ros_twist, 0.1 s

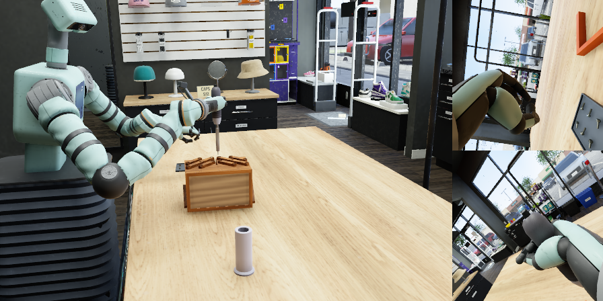R 555 -106 324, 14 99 -2, 99 -14 2, 0, tips 11 45 98, 17 26 97, 5 35 64. L 503 159 122, 56 40 -73, -82 39 -41, 0, tips 14 -30 90, 16 -49 92, 5 -36 62. Base. Camera 355 -1507 543, 16 95 -27, 99 -17 -3

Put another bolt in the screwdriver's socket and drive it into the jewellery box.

right_twist: {linear: {x: 0.000, y: 0.000, z: 0.000}, angular: {x: 0.00, y: 0.00, z: 0.00}}
right_gripper: {position: 0.000}
right_thumb: {thumb_x: 0.000, thumb_y: 0.000, thumb_z: 0.000}
right_index: {index_x: 0.000, index_y: 0.000, index_z: 0.000}
right_middle: {middle_x: 0.000, middle_y: 0.000, middle_z: 0.000}
left_twist: {linear: {x: 0.000, y: 0.031, z: -0.061}, angular: {x: -0.68, y: 0.24, z: 0.12}}
left_gripper: {position: 0.000}
left_thumb: {thumb_x: 0.000, thumb_y: 0.000, thumb_z: 0.000}
left_index: {index_x: 0.000, index_y: 0.000, index_z: 0.000}
left_middle: {middle_x: 0.000, middle_y: 0.000, middle_z: 0.000}
cmd_vel: {linear: {x: 0.000, y: 0.000}, angular: {z: 0.00}}
